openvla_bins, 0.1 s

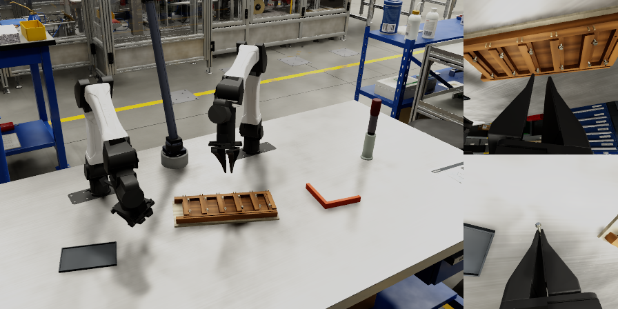R -289 198 1370, 19 81 55, 61 -54 59, 2. L -10 48 1506, -2 100 5, 97 3 -22, 17. Camera 873, 2 -88 -48

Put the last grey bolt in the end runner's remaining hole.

138 121 139 139 146 132 0 120 123 129 122 129 129 50
